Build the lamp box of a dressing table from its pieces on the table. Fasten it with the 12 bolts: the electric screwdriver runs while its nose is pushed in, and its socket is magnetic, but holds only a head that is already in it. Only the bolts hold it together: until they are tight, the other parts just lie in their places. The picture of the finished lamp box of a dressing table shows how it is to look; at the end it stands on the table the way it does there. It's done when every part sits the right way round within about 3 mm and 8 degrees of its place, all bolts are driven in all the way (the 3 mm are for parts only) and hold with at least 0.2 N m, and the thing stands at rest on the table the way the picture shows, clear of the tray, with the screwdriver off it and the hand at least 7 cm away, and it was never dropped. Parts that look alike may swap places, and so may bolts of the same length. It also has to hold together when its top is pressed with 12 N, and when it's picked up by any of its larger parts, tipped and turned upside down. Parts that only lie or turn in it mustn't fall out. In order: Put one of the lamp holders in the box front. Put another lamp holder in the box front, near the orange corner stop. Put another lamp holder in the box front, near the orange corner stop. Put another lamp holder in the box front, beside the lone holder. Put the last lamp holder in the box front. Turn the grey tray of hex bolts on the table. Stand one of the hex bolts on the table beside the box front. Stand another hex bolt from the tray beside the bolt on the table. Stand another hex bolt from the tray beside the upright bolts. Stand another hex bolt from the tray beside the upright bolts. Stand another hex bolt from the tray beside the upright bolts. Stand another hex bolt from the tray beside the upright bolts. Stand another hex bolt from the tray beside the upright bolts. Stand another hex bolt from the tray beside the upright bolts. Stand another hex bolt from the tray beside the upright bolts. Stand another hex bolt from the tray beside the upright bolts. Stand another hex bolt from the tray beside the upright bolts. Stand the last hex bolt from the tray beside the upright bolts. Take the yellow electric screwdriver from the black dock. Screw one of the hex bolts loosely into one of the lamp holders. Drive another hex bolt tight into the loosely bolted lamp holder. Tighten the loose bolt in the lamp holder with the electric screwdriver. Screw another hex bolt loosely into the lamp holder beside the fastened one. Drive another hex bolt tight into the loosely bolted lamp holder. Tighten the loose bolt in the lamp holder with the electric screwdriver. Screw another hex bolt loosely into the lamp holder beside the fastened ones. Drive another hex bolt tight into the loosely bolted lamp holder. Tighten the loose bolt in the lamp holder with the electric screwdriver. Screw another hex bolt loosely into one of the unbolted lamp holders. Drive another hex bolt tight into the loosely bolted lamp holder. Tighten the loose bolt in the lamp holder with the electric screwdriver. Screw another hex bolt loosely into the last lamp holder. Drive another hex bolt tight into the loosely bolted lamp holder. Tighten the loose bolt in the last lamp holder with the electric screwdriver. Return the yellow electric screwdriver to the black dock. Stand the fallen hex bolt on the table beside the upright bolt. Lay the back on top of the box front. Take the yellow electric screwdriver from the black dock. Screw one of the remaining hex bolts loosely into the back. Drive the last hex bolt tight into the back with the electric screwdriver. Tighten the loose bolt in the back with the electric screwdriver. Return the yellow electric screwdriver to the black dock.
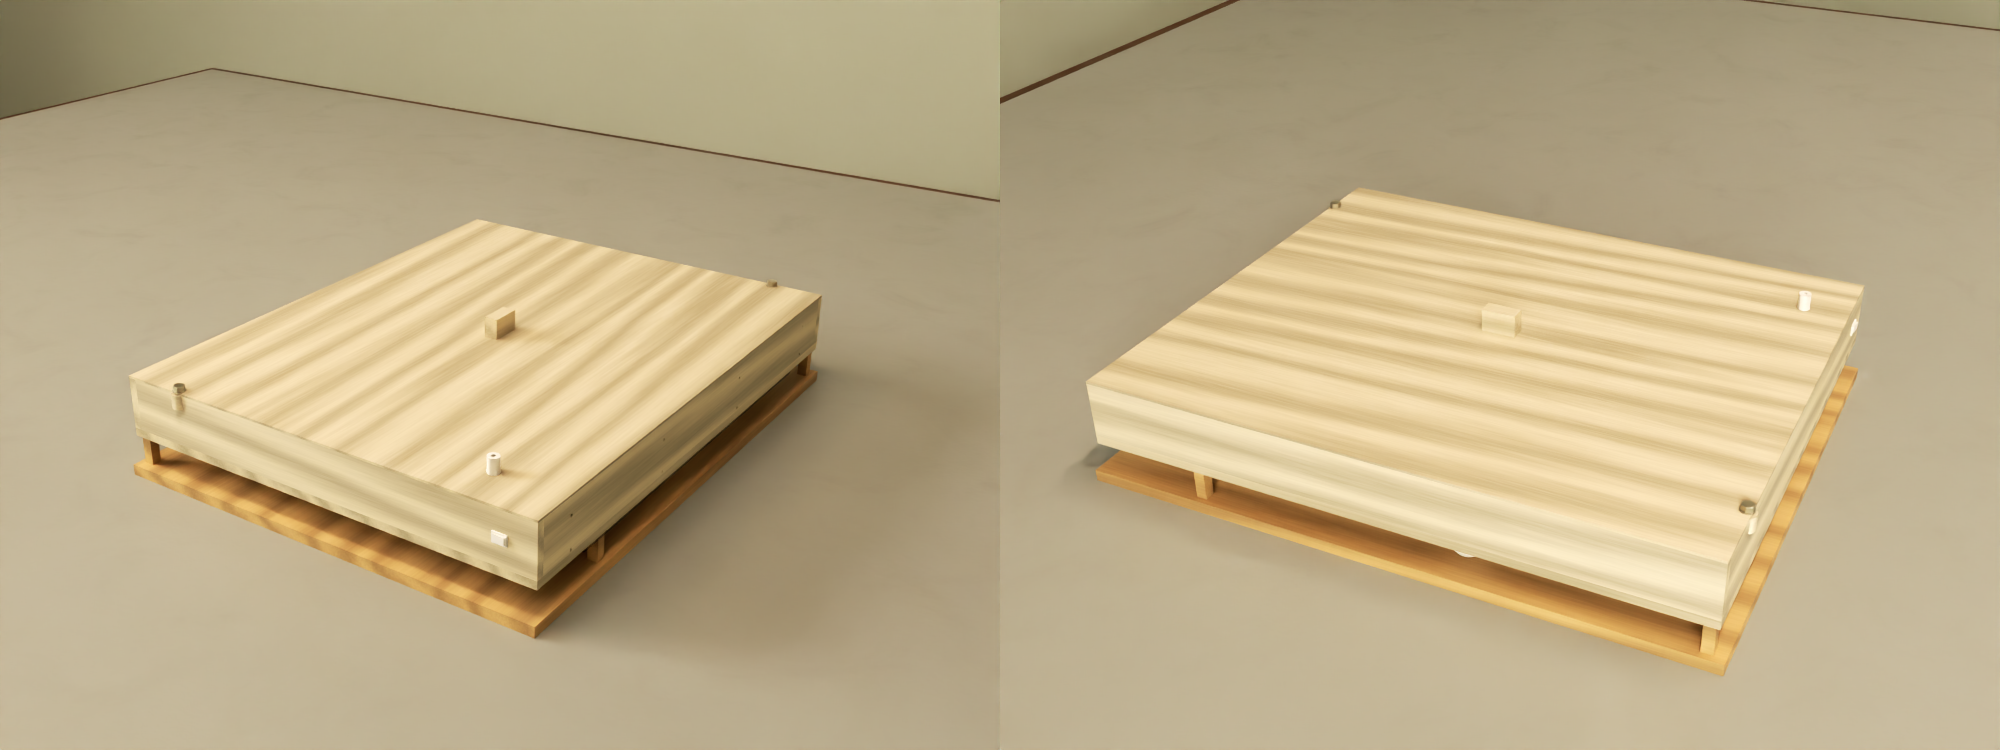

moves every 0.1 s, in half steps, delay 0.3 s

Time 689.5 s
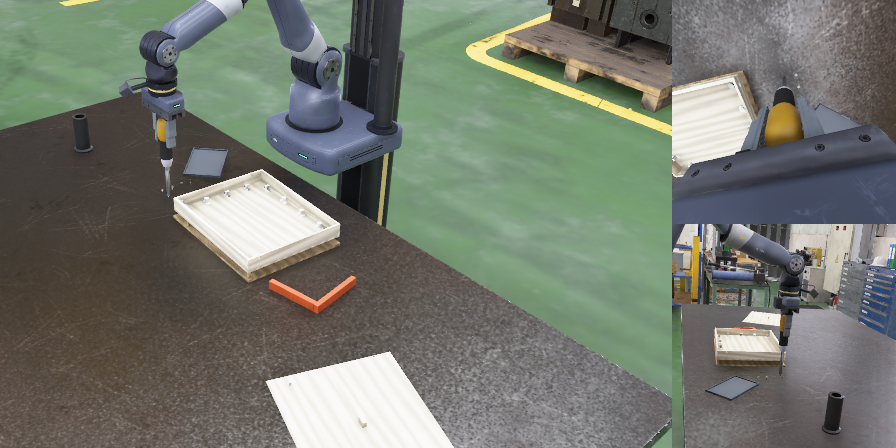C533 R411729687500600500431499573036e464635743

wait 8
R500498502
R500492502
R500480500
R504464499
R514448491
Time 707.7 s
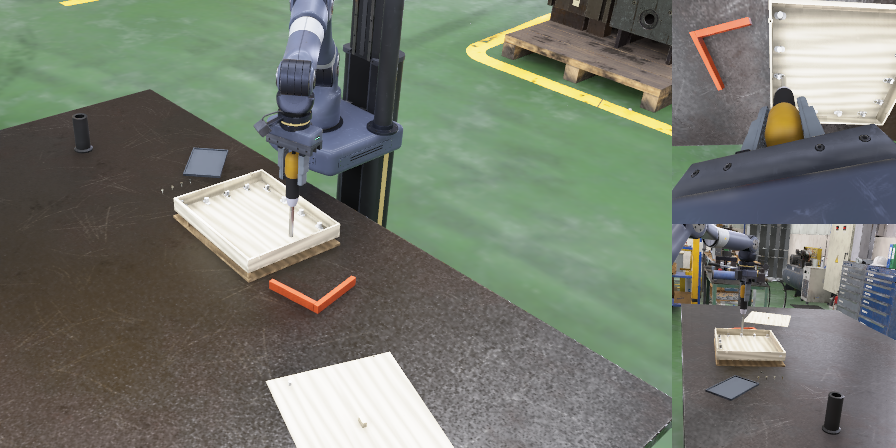C533 R489717631500600500415499552036e495647715

R427484571500506500500
R423494572500506500500
R425498570500508500500
R425500570500508500500
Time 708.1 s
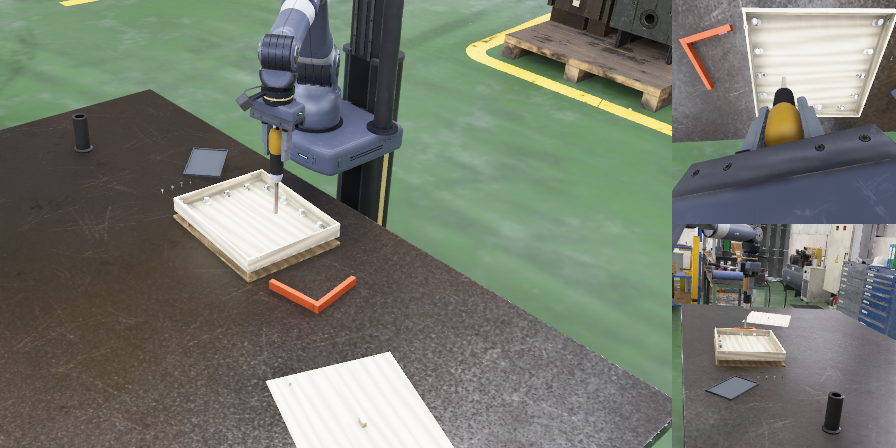C533 R478710642500600500417500556036e491639723

R427502571500508500500
R425506572502508500500
R425506570502508500500
R426504569500508500500
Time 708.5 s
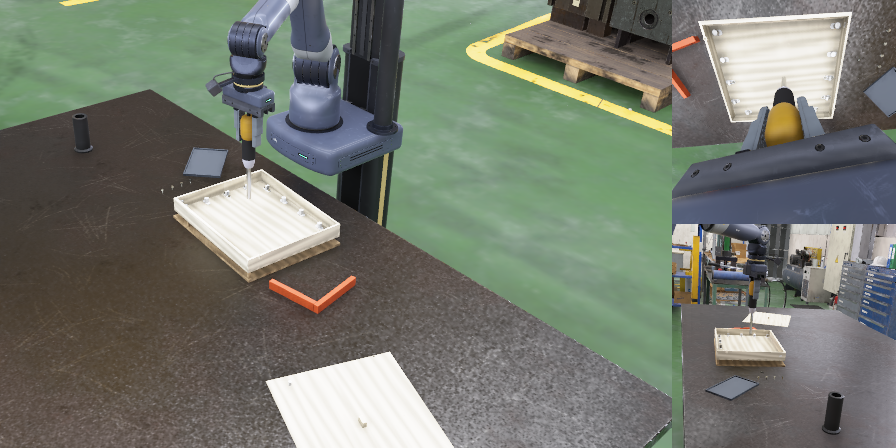C533 R461710657500600500420500560036e486632735

R425504570500508502500
R427506571500506502500
R427508573500506500500
R427510571500508500500
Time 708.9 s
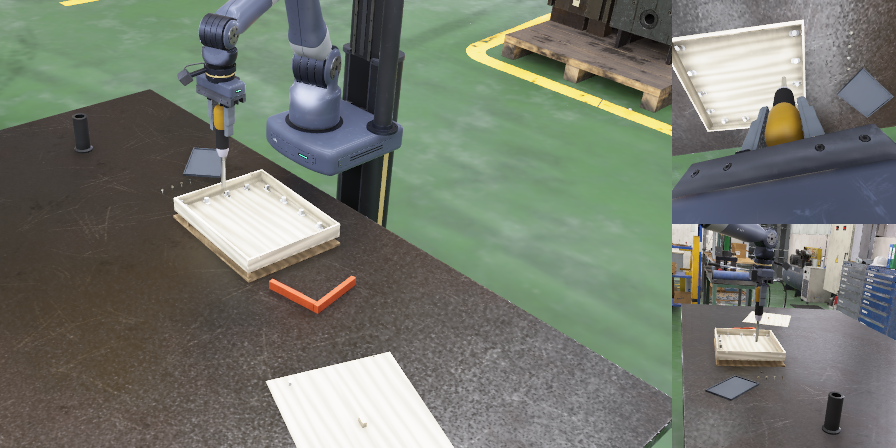C533 R445712672500600500424500565036e482629744

R425514570502508500500
R431520566502506500500
R439524557500506502500
R454528545500506502500
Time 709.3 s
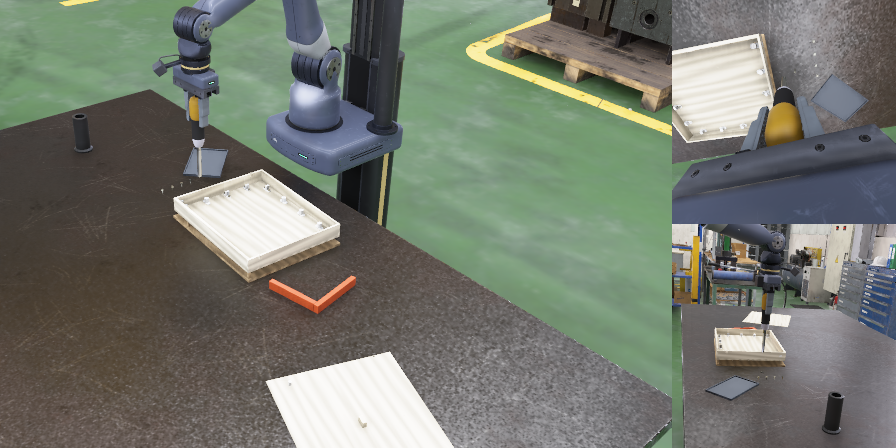C533 R429715688500600500428500569036e478627751

R470528530
R483524519
R492518508
R497512505
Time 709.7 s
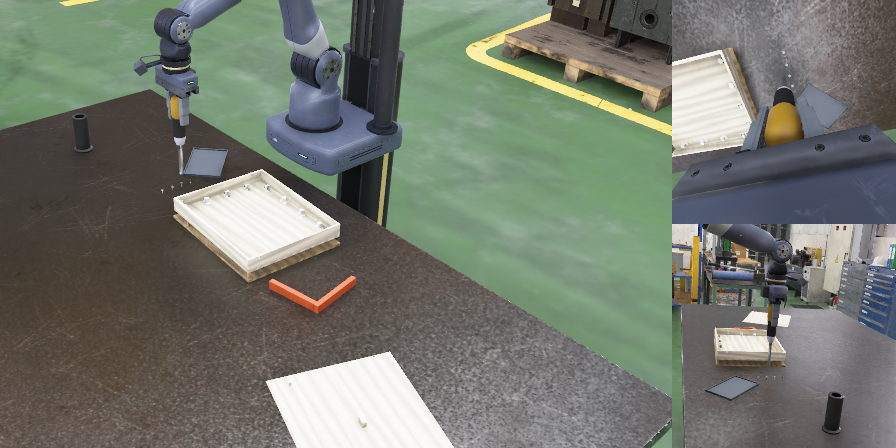C533 R417721699500600500431500572036e473627753

R499506504
hold
hold
hold
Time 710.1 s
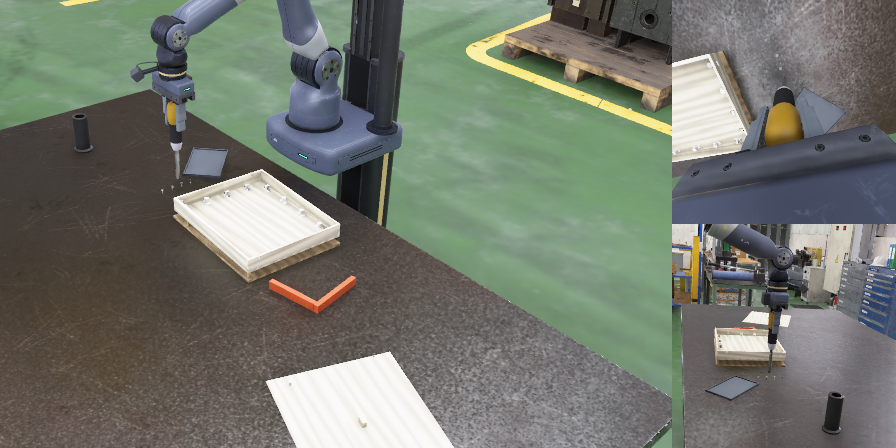C533 R415725701500600500431499572036e470628753

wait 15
R501498502
R505502503
R509504504
R509504506
R507502506
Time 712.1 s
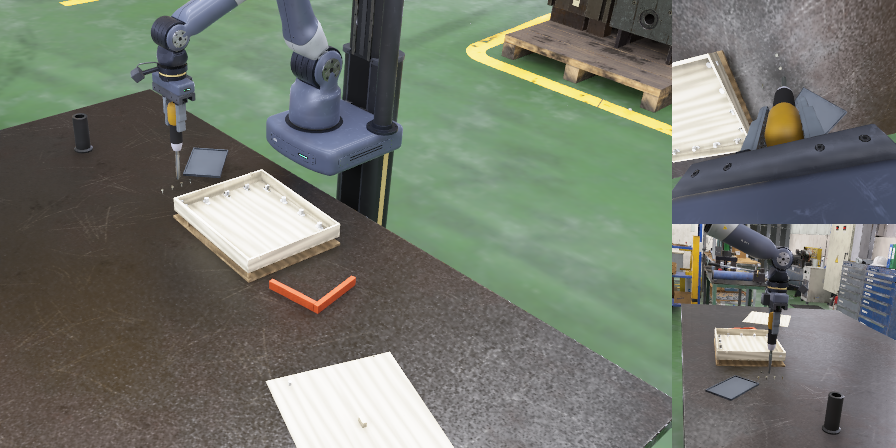C533 R415725701500600500431499572036e470628753

R503502503
R502504500
R500504502
R501502502
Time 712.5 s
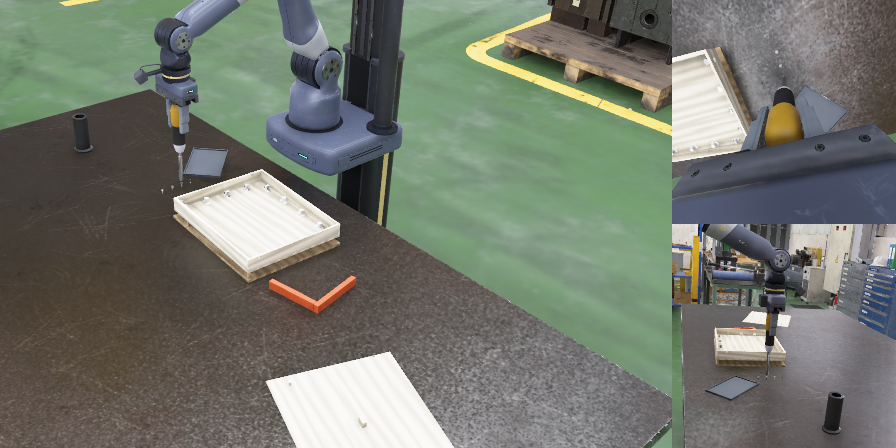C533 R417727701499600500431499572036e471628753

hold
hold
hold
hold
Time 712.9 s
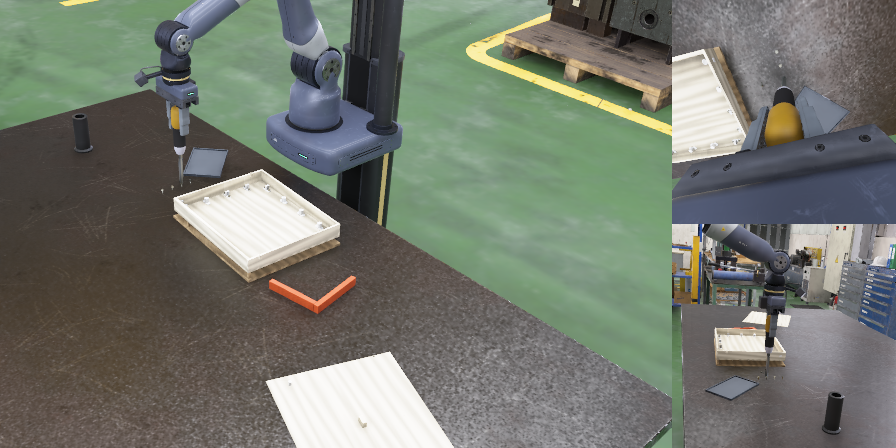C533 R417728701500600500431499572036e470628753

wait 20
R500498502
R498502501
R498504501500496500500
R500502502500484500500
R501500502500466500500
R501500502500444500500
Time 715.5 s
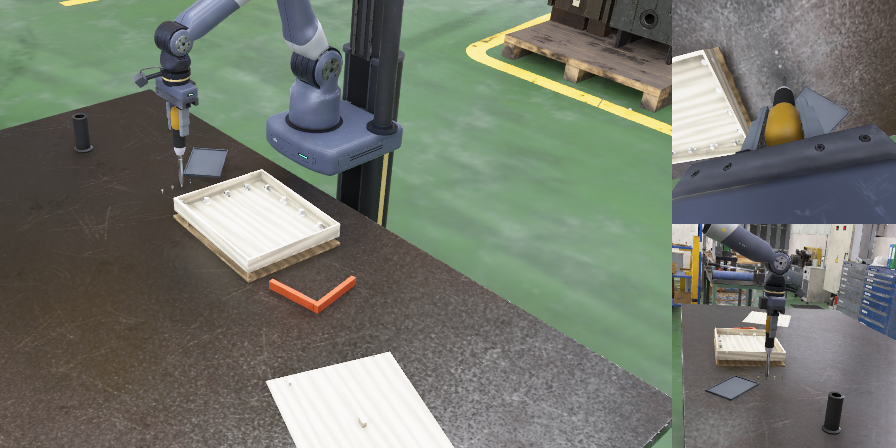C533 R417729701500600500430499572036e470628752

R502500500500428500500
R502500500500422500500
R501500502500418500500
R501500502500418500500
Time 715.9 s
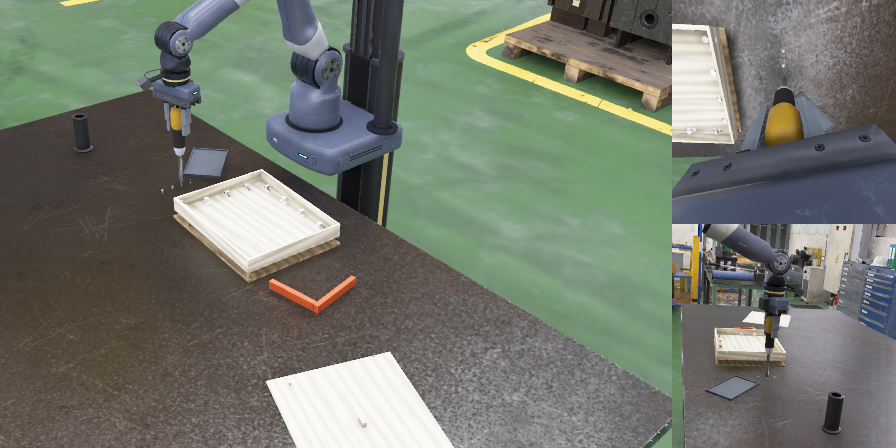C533 R417729701500600500411499546036e470628752

R501500502500416500500
R501500502500414500500
R501500502500414500500
R501500502500412500500
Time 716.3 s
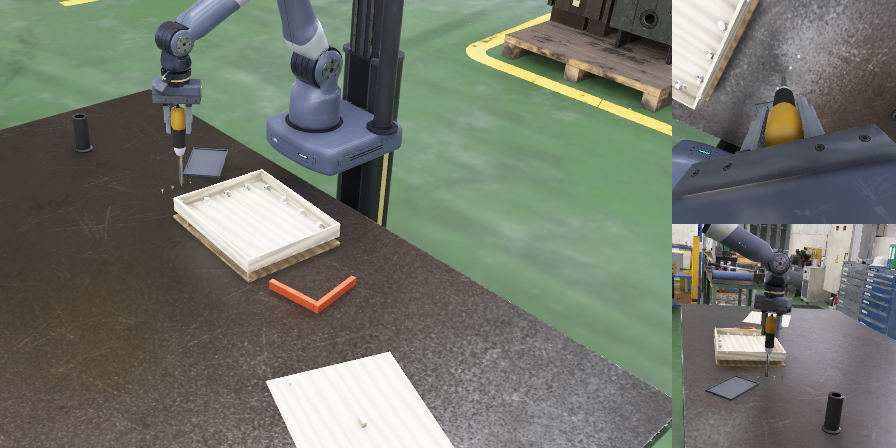C533 R417729701499600500401499485036e470628753

R501500502500414500500
R500500502500416500500
R500500502500418500500
R500500502500418500500
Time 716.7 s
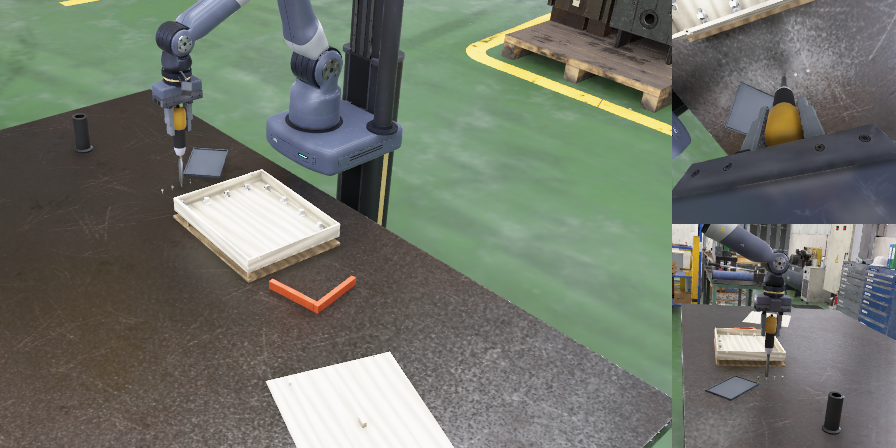C533 R417729701499600499431499428036e471628753

R501500502500420500500
R500500502502424500500
R500502502502434500500
R500502502500462500500
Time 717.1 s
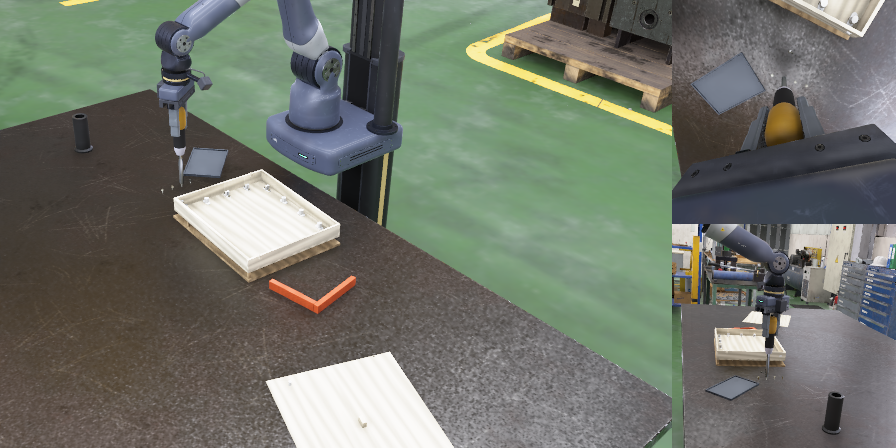C533 R417729702500600499486499401036e470628753

R500504502
hold
hold
hold
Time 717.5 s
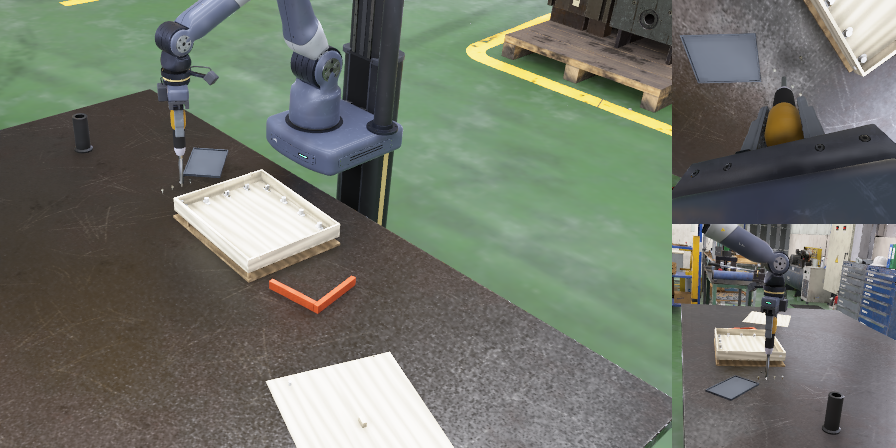C533 R417729702500600499524499403036e470628753

hold
hold
hold
hold
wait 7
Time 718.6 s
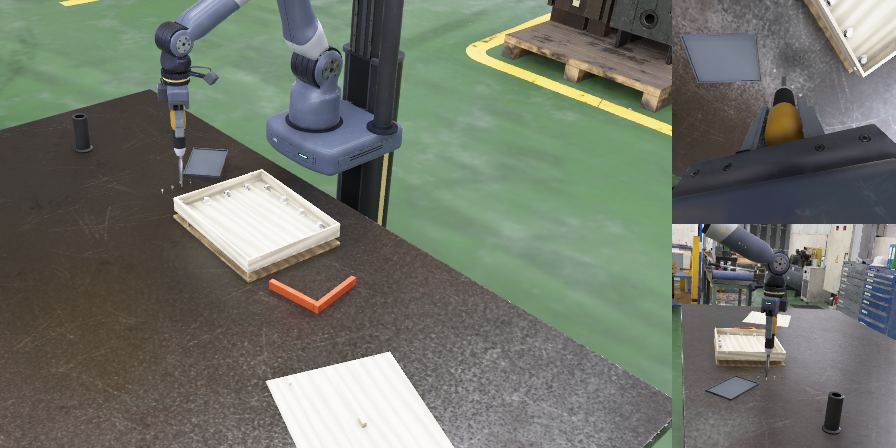C533 R417729702500600499524499403036e470628753

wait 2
R500500502500514500500
R500498502500530500500
R501498502500548500500
R502498500500566500500
R500498500502576500500
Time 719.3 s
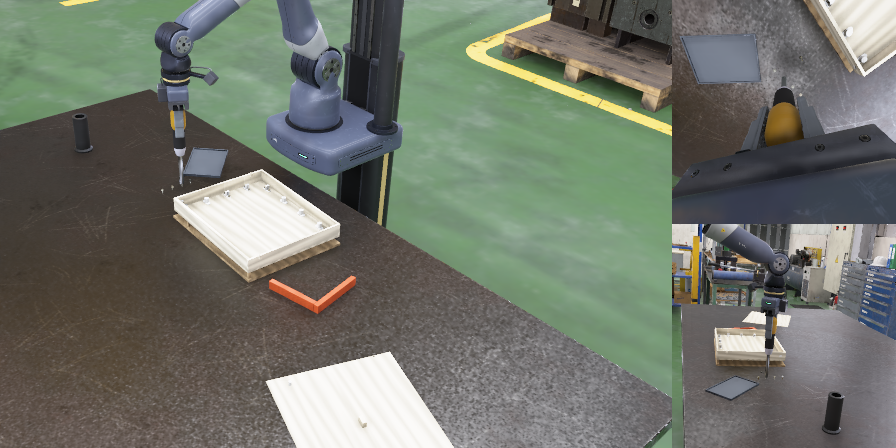C533 R417729702500600499520499402036e470628753

R500498500500580500500
R500498502500582500500
R500498502500586500500
R500498500500588500500
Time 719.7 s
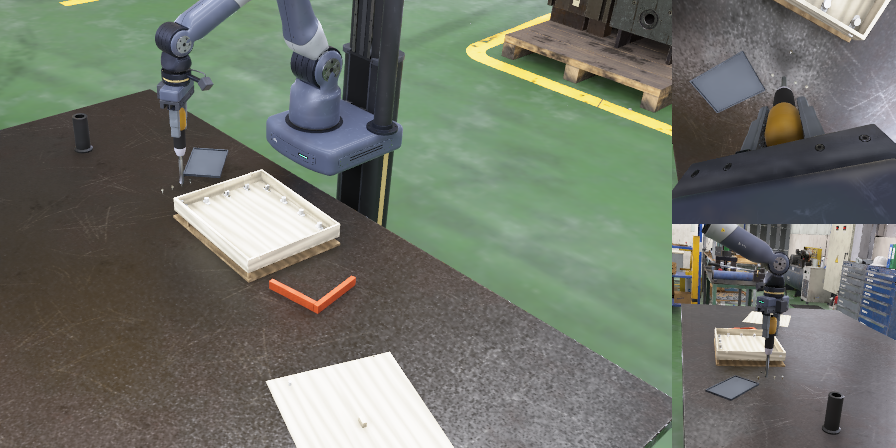C533 R417729702500600500474500403036e470628752

R500498500500586500500
R500498500500586500500
R501498502500588500500
R501498502500586500500
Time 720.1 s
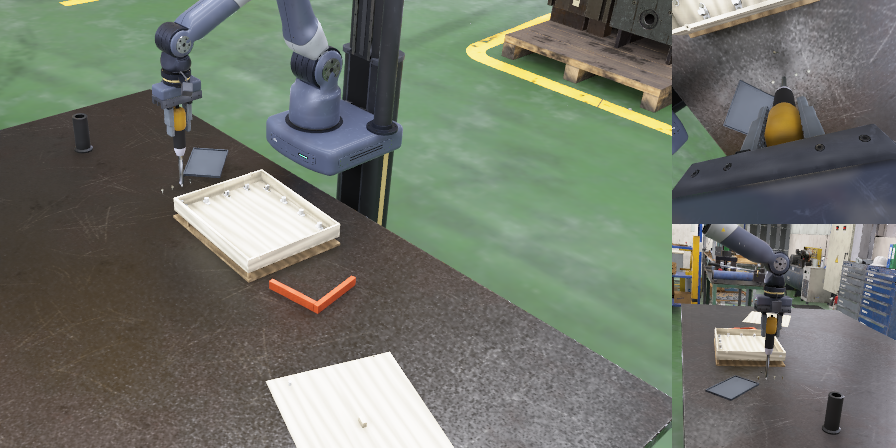C533 R417729701500600500422500438036e470628752

R500498500500584500500
R500500500500582500500
R500500500500580500500
R500498502498578500500
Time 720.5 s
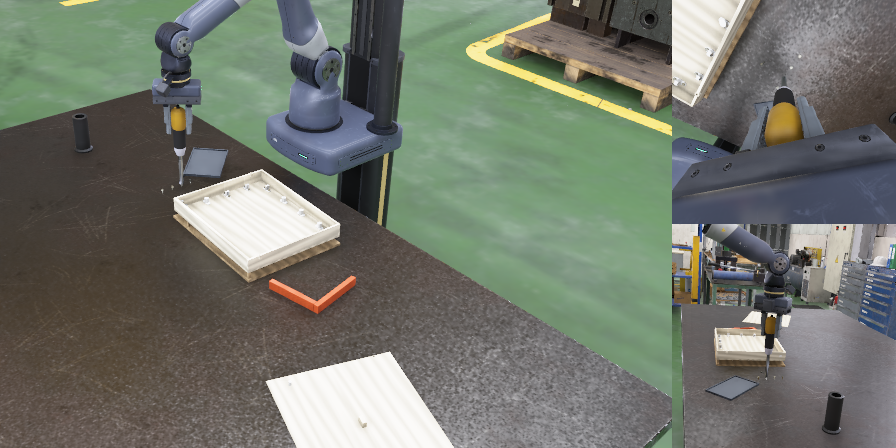C533 R417729701499600500400499499036e470628752

R500498502498574500500
R500500502500548500500
R500502500500518500500
hold
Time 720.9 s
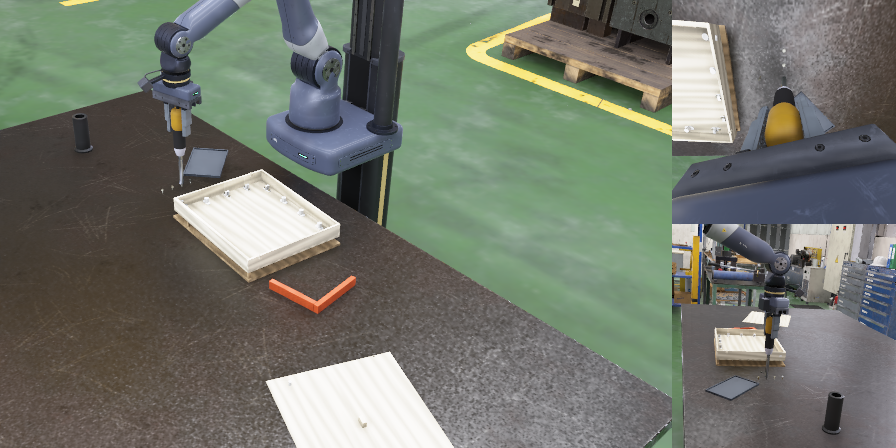C533 R417729701500600501417499556036e470629752

hold
hold
hold
hold
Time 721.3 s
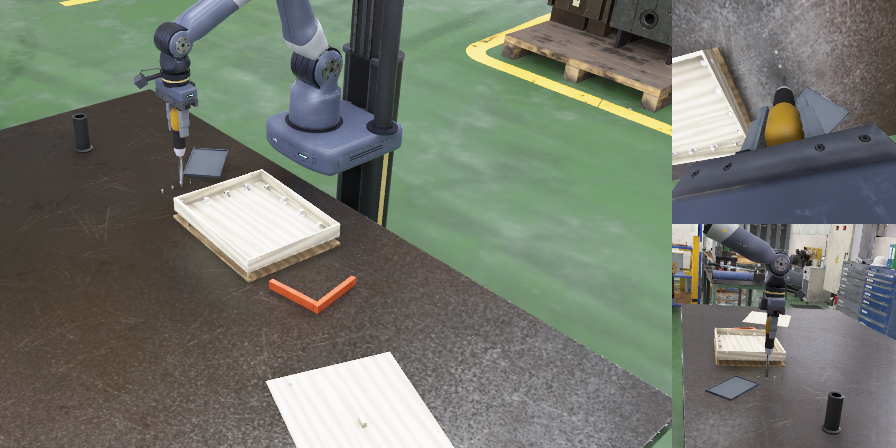C533 R417729701500600501431500573036e470629752

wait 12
R501500502
R500498502
R500488502
R500476502
R507458496
R518444486500498500500
R534440469500496500500
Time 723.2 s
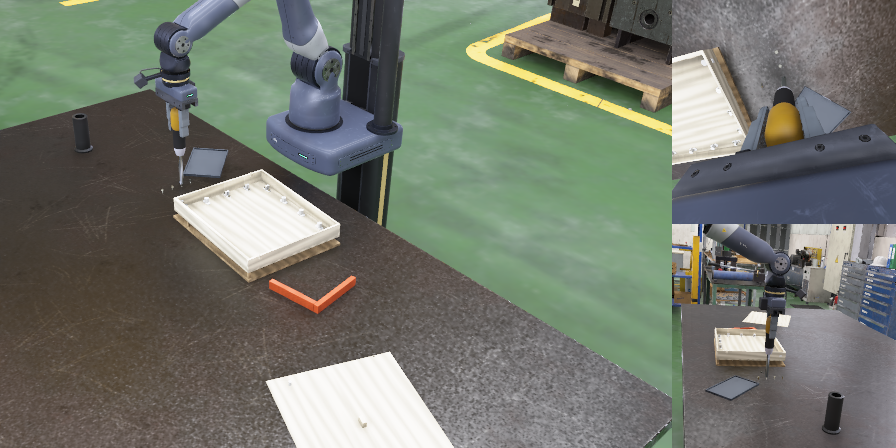C533 R417729701500600501431500572036e470629752

R552444453500494500500
R564454439500494500500
R572464433500494500500
R575474430498492500500
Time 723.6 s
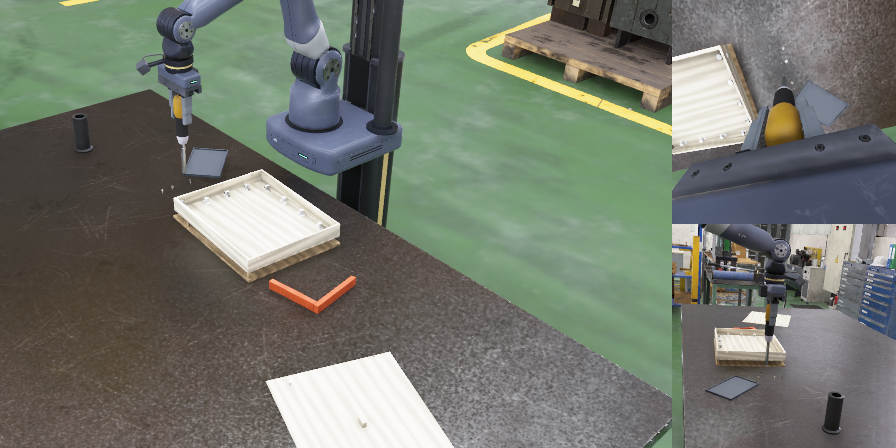C533 R421718698500600501430500571036e474627754

R575478430498492500500
R573480429500492500500
R572484431500492500500
R575486430498492500500
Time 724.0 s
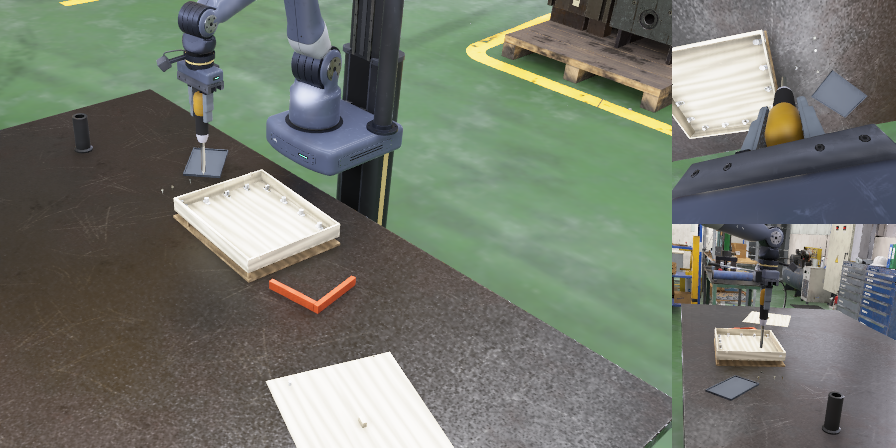C533 R436710683500600501427499568036e480626751

R577486430499492498500
R574486431499492498500
R575488430500494500500
R575488430500494500500
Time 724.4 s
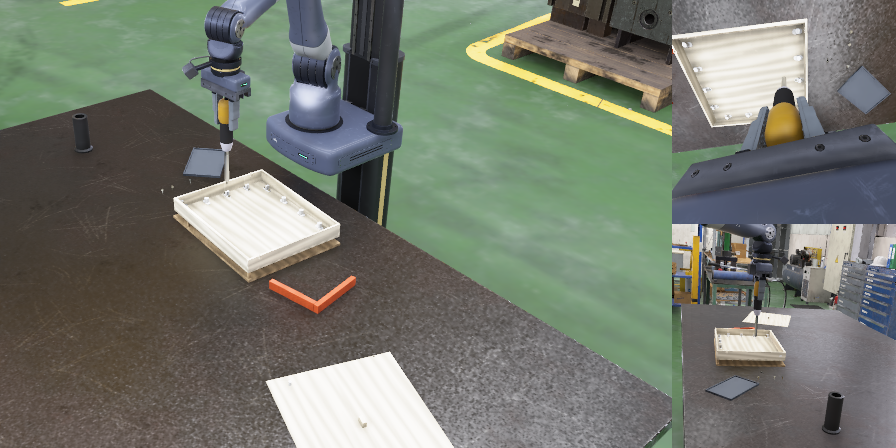C533 R452707667499600501423499563036e484629743

R575490430498492500500
R575494430498492500500
R577500428498492500500
R572512431500492500500
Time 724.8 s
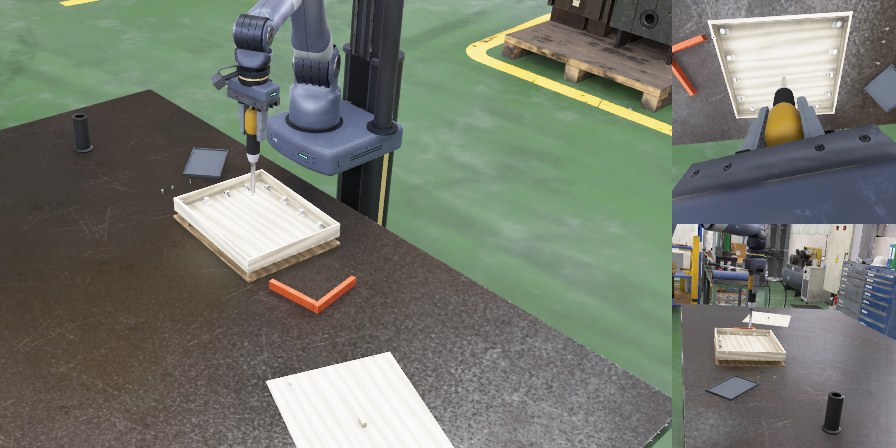C533 R468705651500600501419499559036e488634732

R562526441500494500500
R546538455498496500500
R526544479
R510538494
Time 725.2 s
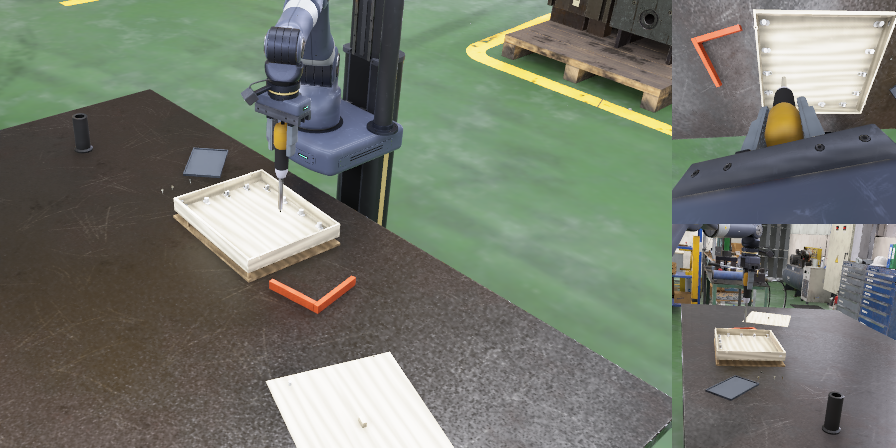C533 R484705635499600501416499554036e493643719

R502530500500498500500
R500518502
R499508504
R499500504
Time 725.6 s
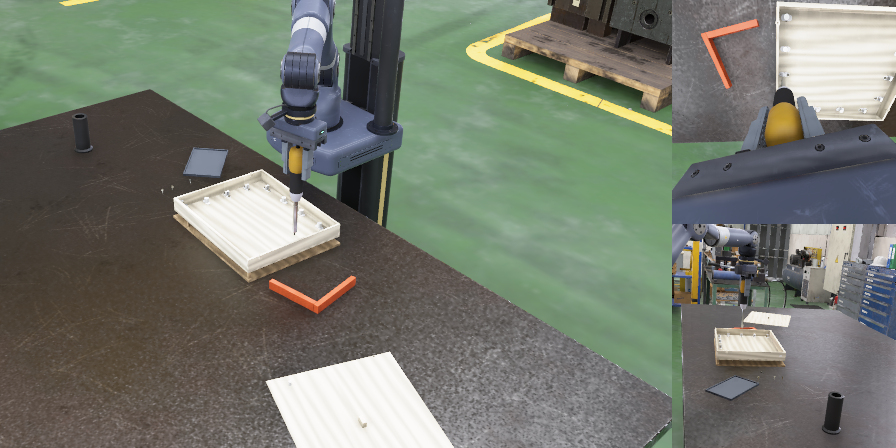C533 R491715628499600500415499553036e495649713

hold
hold
hold
hold
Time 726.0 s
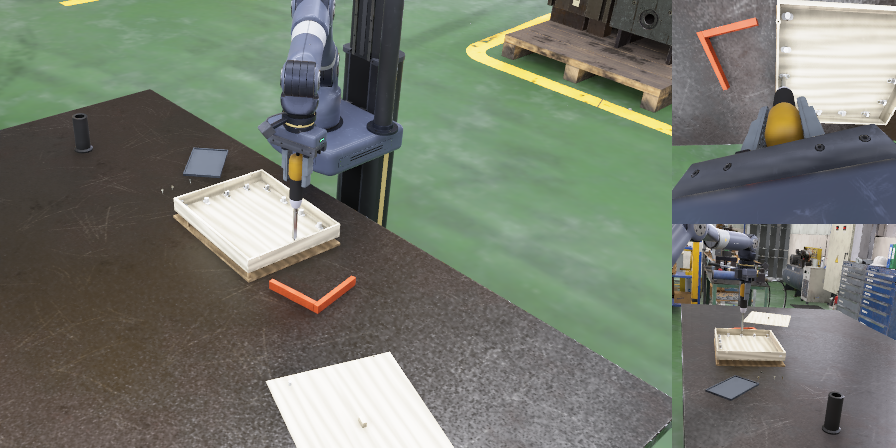C533 R491718628499600501415499552036e496649712

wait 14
R502498500
R507504496
R507508496
R504506499
R501502502
R501502502
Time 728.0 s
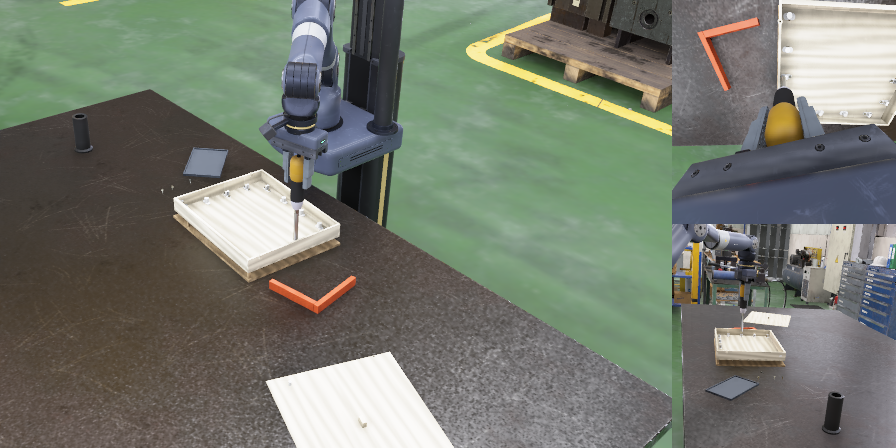C533 R492719627499600501415499552036e496650712

R500502502
hold
R499496504
hold
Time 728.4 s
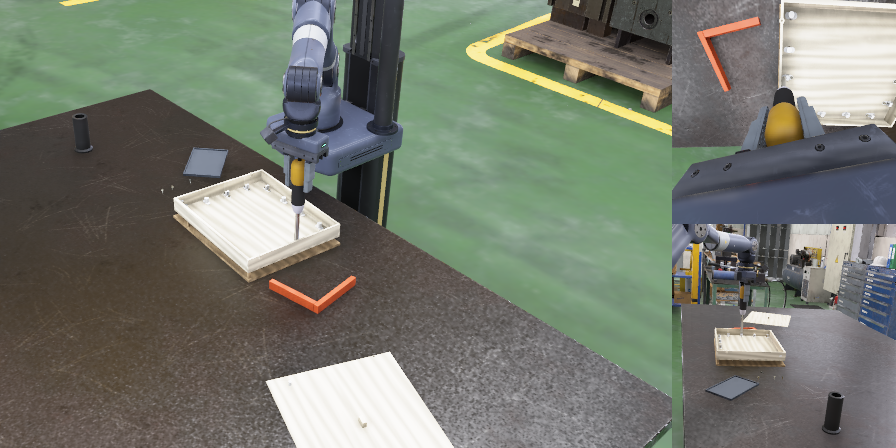C533 R492721627499600501415499552036e496651711

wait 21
R501500502
R501506502
R501506502
R500502502
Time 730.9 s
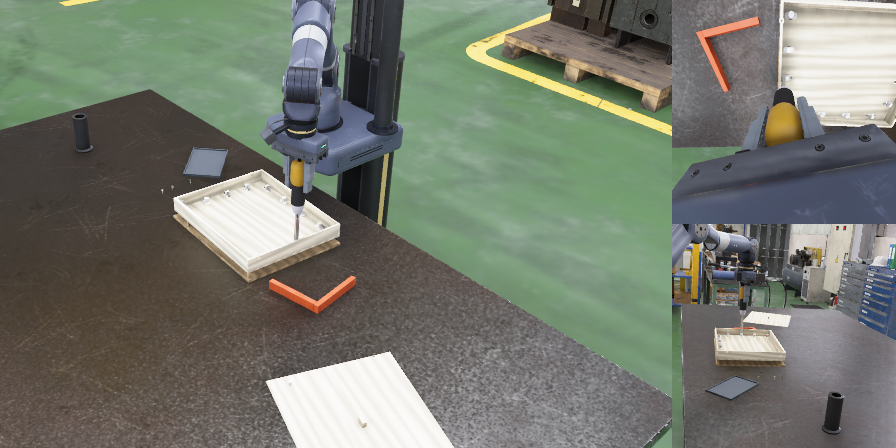C533 R492721627499600501415499552036e496651711

hold
hold
hold
hold
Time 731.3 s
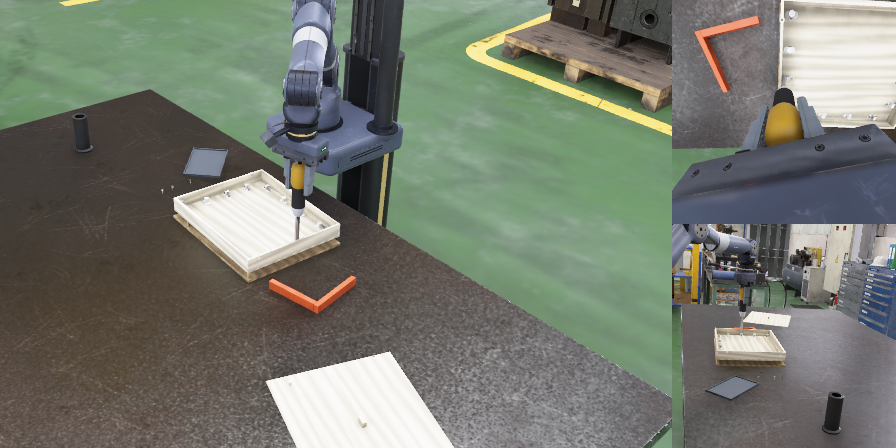C533 R493723627499600501415499552036e496651711

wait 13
R501500504
R501504504
hold
hold
hold
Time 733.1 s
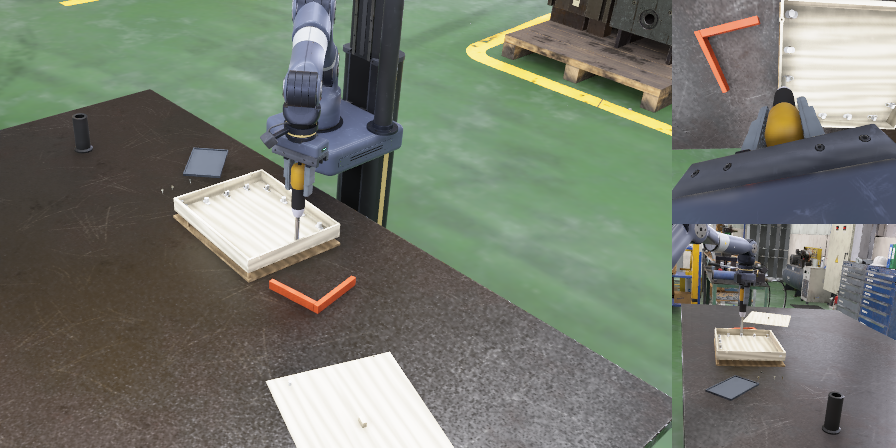C533 R493723627499600500415499552036e496651711

R500502502
R500506502
R500508502
R500508502
hold
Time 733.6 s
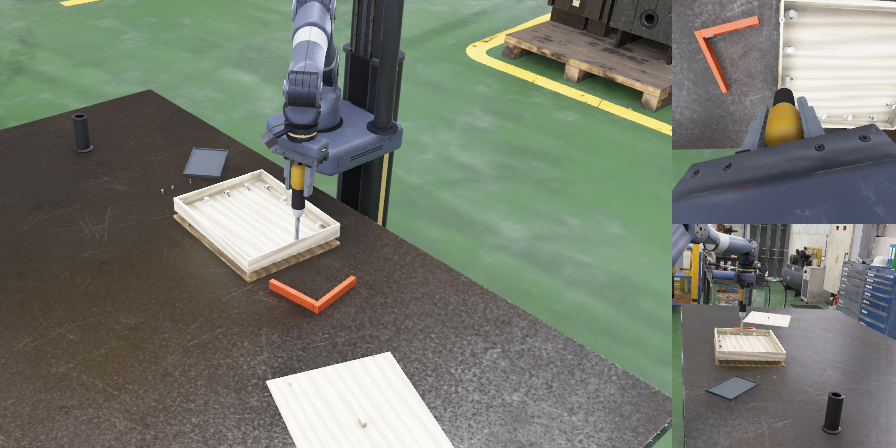C533 R493723627499600500415499552036e496651711

hold
hold
hold
hold
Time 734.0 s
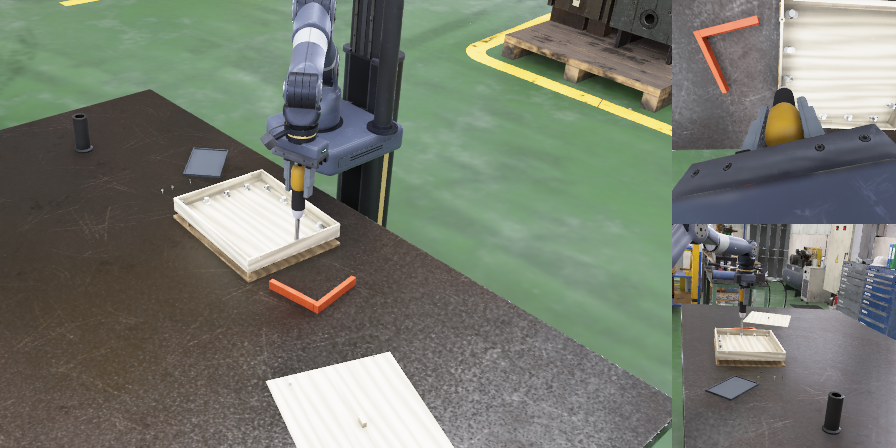C533 R493724627499600500415499552036e496651710

hold
hold
hold
hold
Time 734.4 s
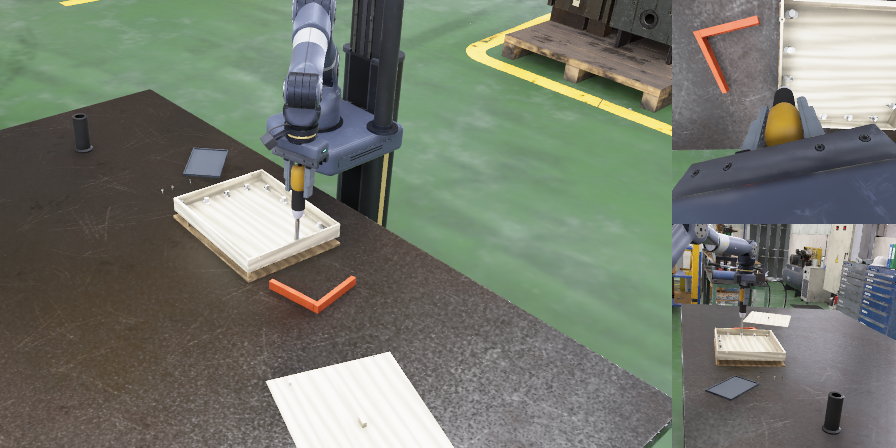C533 R493724627499600500415499552036e496651710

hold
hold
R499500504
R499496504
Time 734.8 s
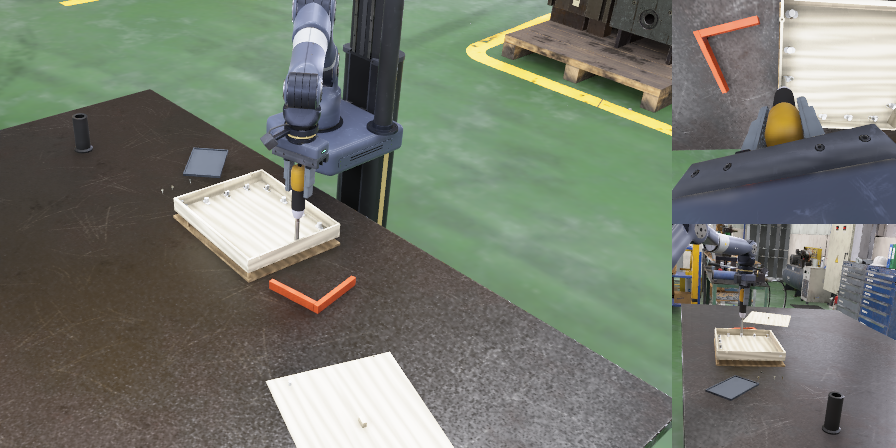C533 R493724627499600500415499552036e496651710

hold
hold
hold
hold
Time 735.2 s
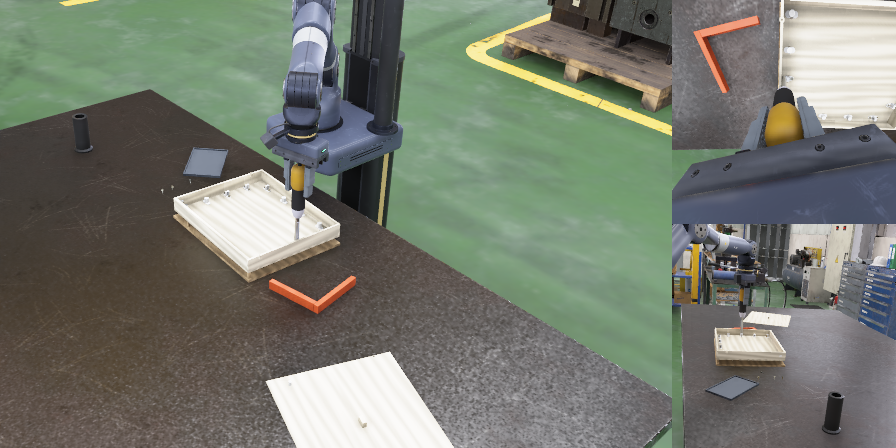C533 R493724627499600500415499552036e496651711

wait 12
R500500502
R500504502
R500508502
R500510502
hold
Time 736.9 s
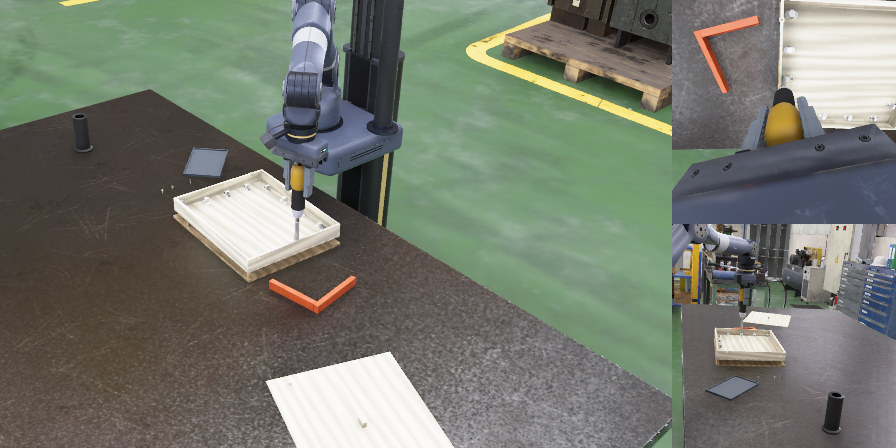C533 R492724627499600500415499552036e496651711

hold
R499506504
hold
hold
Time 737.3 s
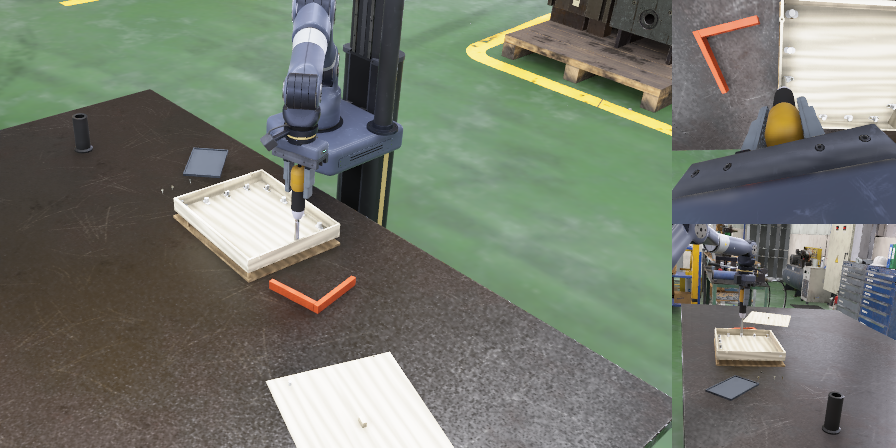C533 R492724627499600500415499552036e496651710

R500506502
hold
hold
hold
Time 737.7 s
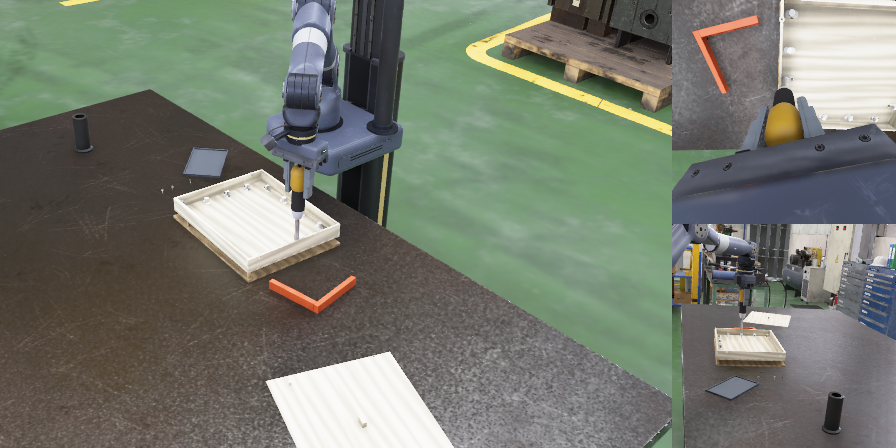C533 R492724627499600500415500552036e496651711

hold
hold
hold
hold
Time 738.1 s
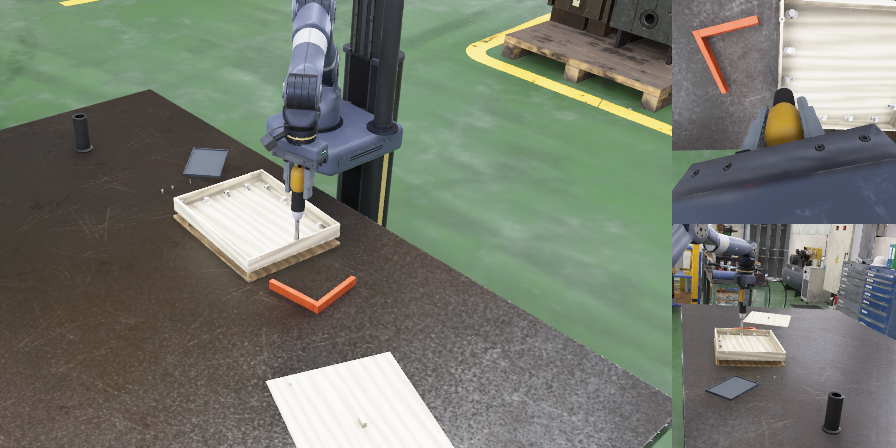C533 R492725627499600500415499552036e496651711

hold
hold
hold
hold
